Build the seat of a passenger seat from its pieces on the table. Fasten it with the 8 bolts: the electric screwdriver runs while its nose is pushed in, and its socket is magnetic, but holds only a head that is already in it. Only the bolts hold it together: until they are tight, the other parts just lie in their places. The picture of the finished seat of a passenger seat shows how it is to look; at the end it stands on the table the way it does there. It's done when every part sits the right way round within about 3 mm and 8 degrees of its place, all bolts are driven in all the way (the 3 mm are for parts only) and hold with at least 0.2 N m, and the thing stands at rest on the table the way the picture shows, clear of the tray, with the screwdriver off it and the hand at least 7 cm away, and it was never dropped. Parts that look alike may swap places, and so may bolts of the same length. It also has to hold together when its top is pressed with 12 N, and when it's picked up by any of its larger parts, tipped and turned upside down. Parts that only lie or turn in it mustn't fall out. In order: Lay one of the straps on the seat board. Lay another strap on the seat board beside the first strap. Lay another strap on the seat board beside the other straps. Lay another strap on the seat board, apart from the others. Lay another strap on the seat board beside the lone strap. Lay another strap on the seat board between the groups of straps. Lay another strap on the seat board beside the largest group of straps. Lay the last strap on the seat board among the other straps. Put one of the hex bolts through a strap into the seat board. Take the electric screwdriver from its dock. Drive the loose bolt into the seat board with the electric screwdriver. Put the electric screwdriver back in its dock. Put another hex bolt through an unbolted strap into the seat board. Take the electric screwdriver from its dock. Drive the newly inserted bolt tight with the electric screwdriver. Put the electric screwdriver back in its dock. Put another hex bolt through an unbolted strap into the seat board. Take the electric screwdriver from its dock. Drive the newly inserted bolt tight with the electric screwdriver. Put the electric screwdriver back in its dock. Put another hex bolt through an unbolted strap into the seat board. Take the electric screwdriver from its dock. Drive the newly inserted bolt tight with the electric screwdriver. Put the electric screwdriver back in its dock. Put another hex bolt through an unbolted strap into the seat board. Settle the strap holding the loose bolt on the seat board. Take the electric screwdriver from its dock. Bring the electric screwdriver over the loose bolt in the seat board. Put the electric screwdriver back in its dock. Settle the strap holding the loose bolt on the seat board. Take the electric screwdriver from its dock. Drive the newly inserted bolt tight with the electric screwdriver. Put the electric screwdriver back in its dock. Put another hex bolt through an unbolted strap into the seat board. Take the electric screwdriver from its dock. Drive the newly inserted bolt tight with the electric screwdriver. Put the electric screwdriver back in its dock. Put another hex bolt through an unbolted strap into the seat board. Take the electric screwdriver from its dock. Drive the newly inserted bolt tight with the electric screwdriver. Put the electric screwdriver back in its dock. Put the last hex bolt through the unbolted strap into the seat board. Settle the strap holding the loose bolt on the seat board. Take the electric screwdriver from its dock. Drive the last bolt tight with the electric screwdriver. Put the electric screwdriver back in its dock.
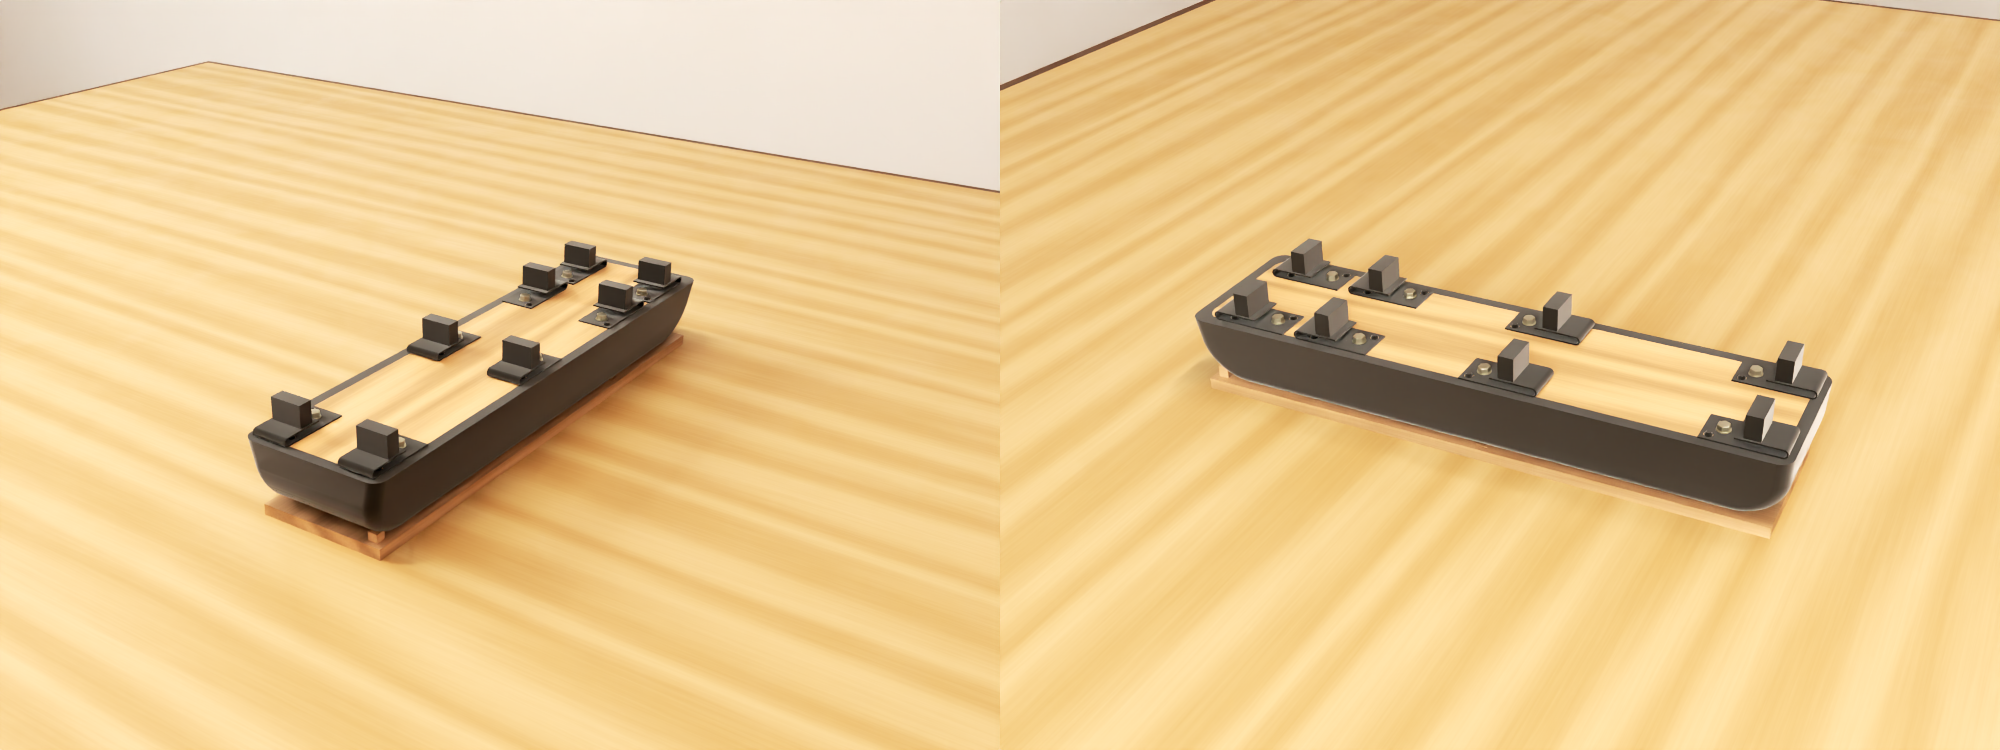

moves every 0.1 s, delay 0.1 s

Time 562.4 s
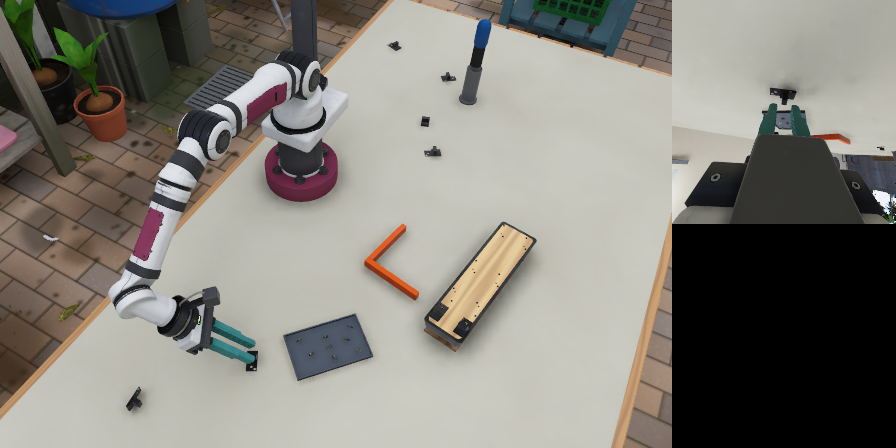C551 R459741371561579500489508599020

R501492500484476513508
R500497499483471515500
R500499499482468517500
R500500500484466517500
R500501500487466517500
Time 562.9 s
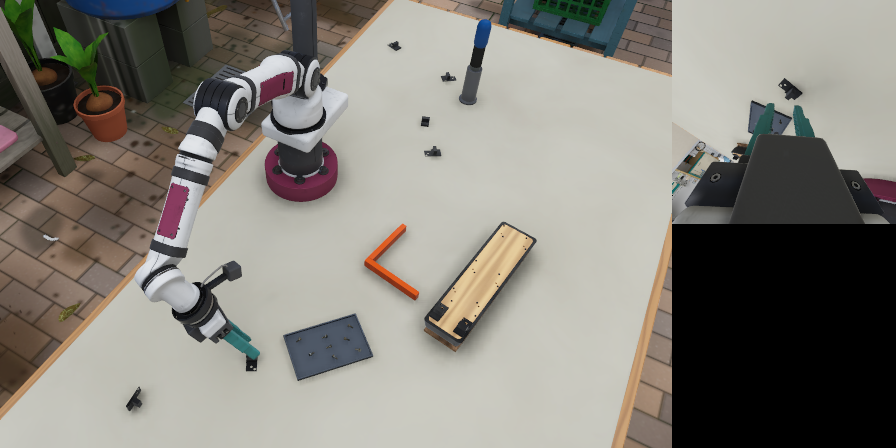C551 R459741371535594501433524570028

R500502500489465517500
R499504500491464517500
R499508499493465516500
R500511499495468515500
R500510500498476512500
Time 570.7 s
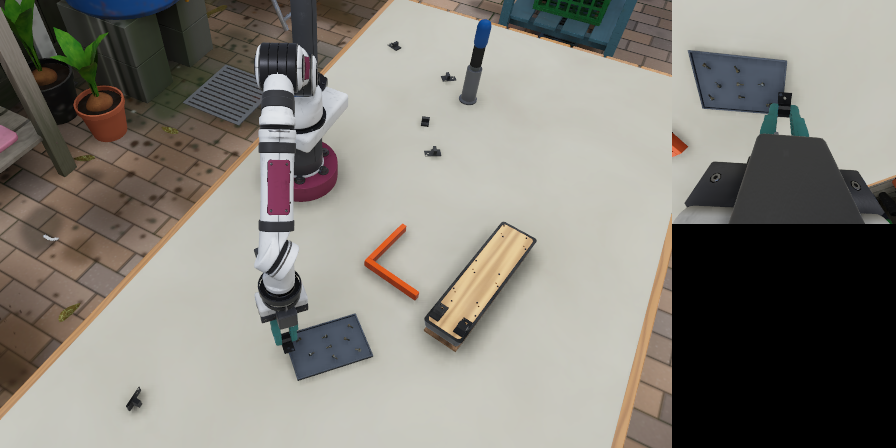C551 R482738377499600498414498450017

R546490513501461499500
R548491513501461499500
R548491514501461499500
R548491515501460499500
R549492515500459499500
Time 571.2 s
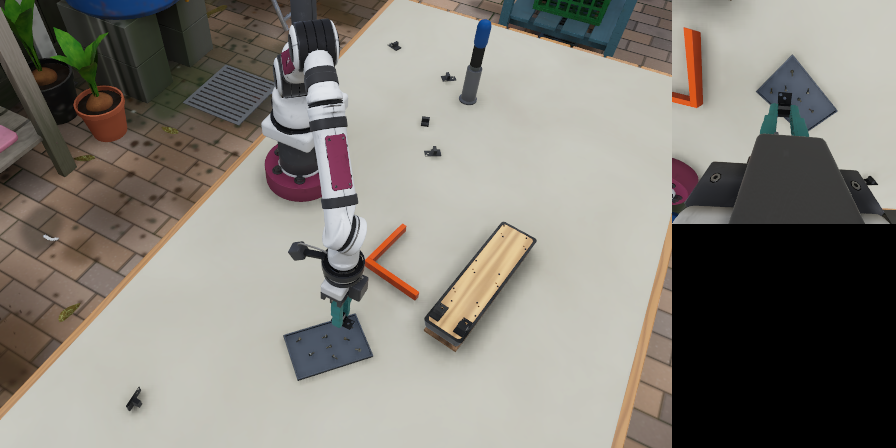C551 R508733384499600500470499404017

R549493514500460499500
R547494514501460499500
R547495514501460498500
R549497513501461498500
R550499512500463499500
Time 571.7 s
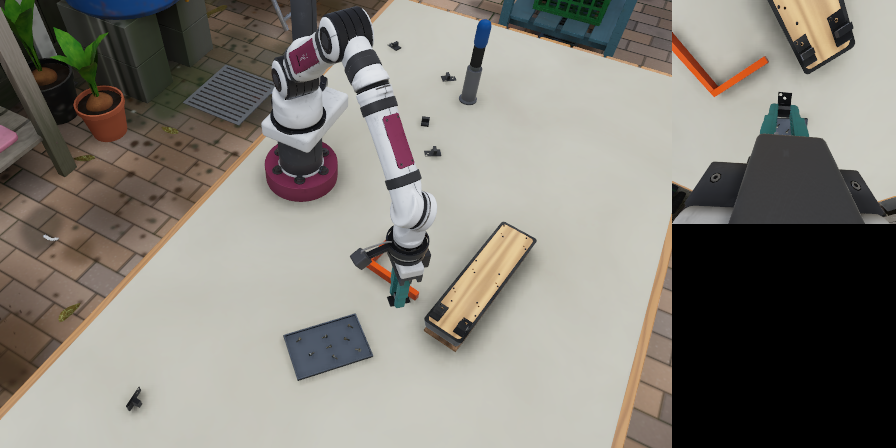C551 R534730391500600500544500410017

R547502512500467499500
R541506511501473499500
R530511507500483499500
R519513503500492498500
R510510501
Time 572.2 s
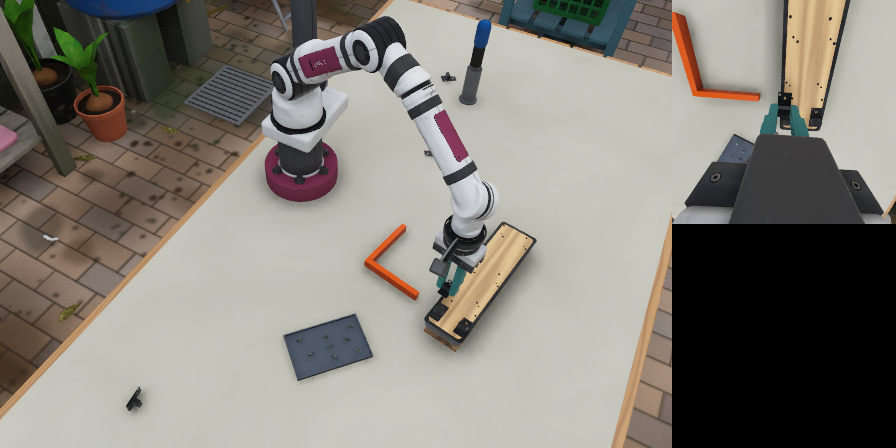C551 R553734396500600501576500435017

R504507500
R501504500
hold
hold
hold
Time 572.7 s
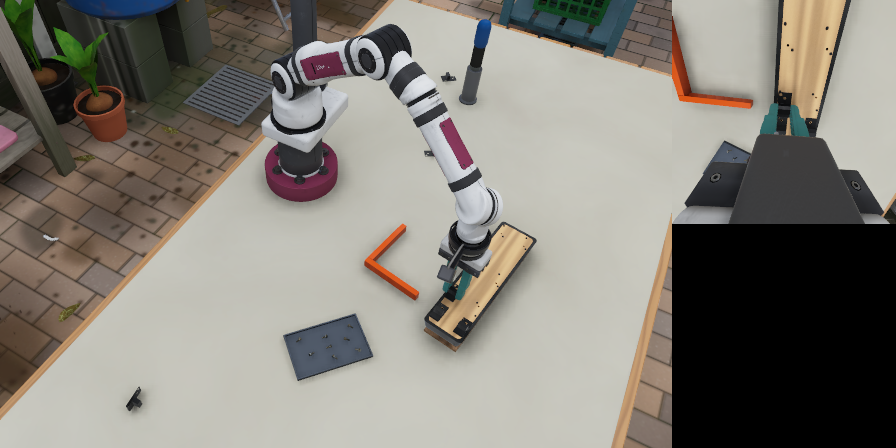C551 R554736396501600501576500436017

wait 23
R500501500
R500503501
R500505502
R500505501
R500504500
R500503500
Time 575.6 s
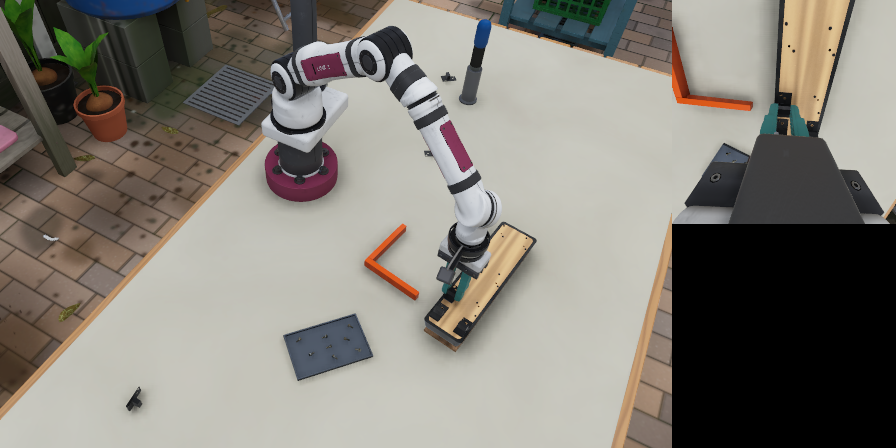C551 R554738396501600501576500436017

R500503500
R500503500
R500503500
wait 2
R500503501
R499503501
hold
R499502500
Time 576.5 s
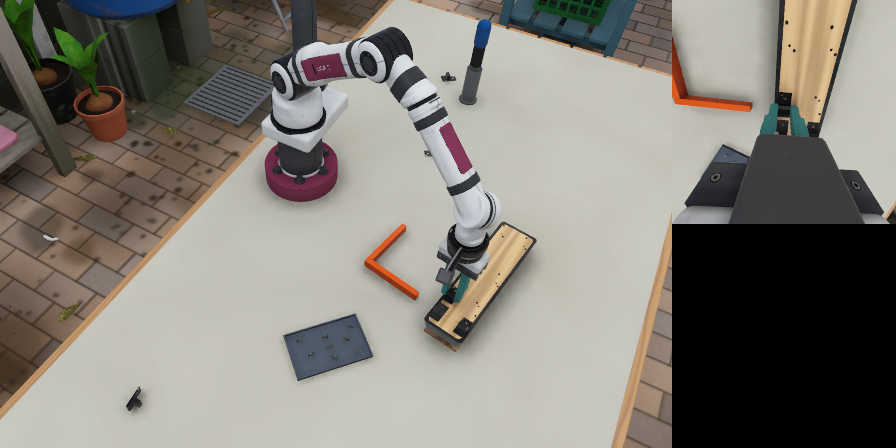C551 R554739396501600500576499436017

R499502499
hold
R500502500
R501502500
hold
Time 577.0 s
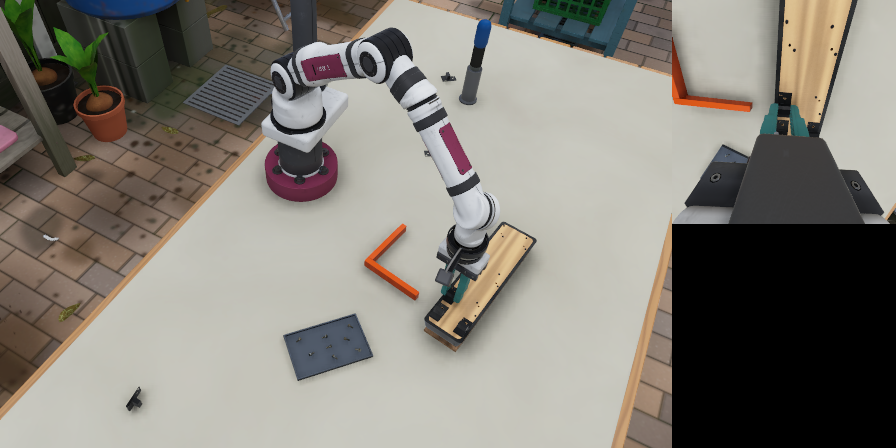C551 R554739396501600501576500435017

hold
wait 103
R500502500500500500514
R500502500500500500510
hold
hold
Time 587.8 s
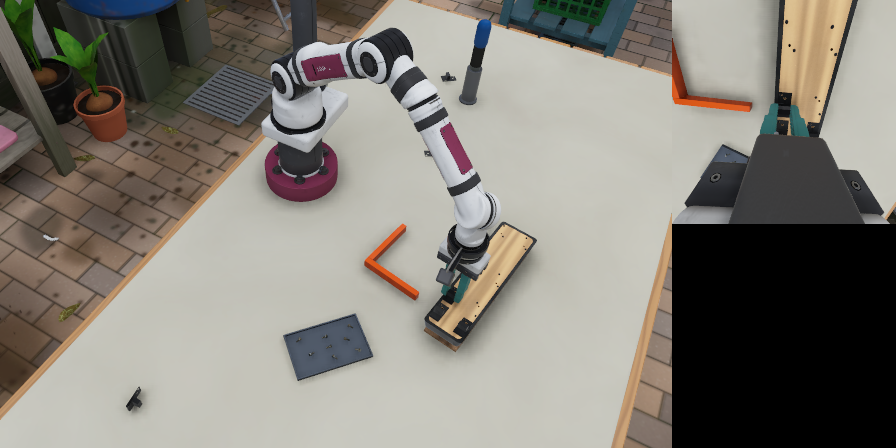C551 R554739396501600501577500436027

hold
hold
R500496500
R500490500
R501486509500501500500
R503484524500503500500
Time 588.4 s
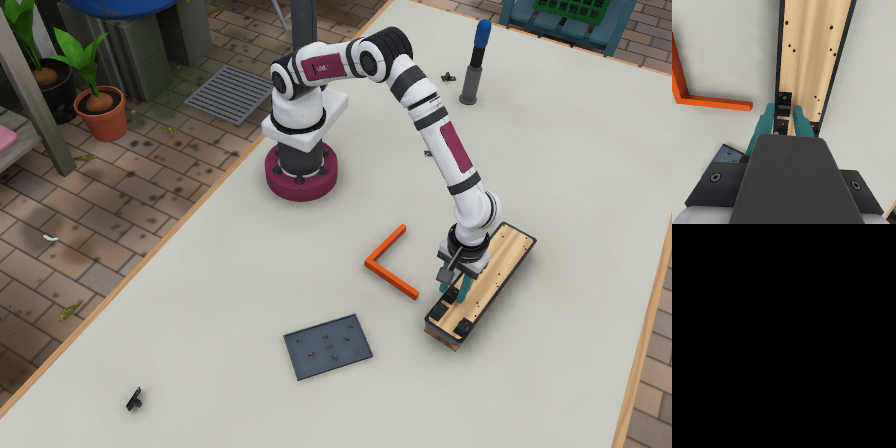C551 R554737396501600501576500435027

R504486537500506500500
R505493546500509500500
R505498550501511501504
R505498551501512501500
R505499551501512500500
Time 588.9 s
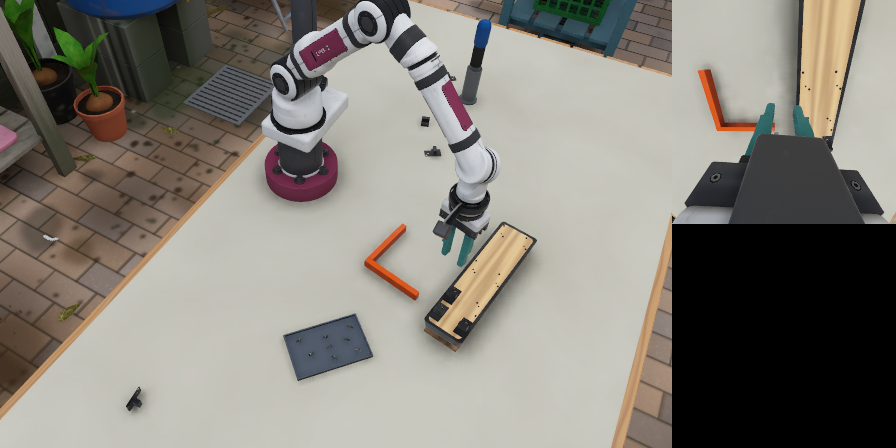C551 R557732419501600499566499425027

R505500551501512500500
R505501551502513500497
R504502552502513500500
R503503552501513500500
R503504551501513500500
